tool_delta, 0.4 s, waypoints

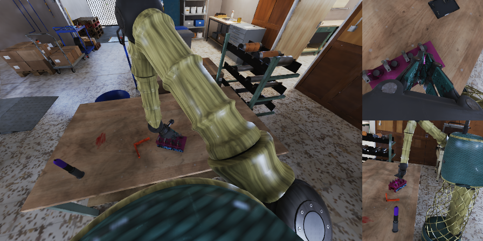R -42 716 516, 45 84 29, 53 1 -85, 6. Base. Head -27 47. Camera 1611, 0 73 68, 100 0 0

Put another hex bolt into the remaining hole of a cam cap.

R499500503500500500501 B500500500
